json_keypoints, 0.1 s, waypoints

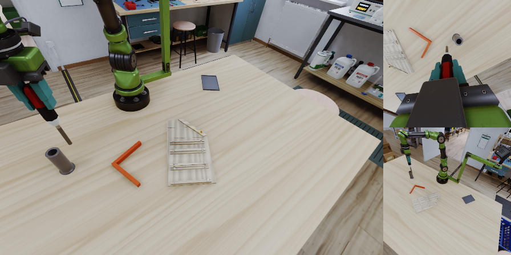R 249 -285 290, 1 0 -100, -45 -89 0, 28. Camera 703 -203 584, -50 44 -74, 59 80 8
{"arm": {"points": [248.4, -284.5, 410.2, 260.0, -263.4, 290.1, 238.1, -306.6, 290.2]}}

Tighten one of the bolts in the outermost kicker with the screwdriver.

{"arm": {"points": [282.1, -220.7, 409.4, 285.4, -211.5, 289.3, 279.6, -230.6, 289.4]}}
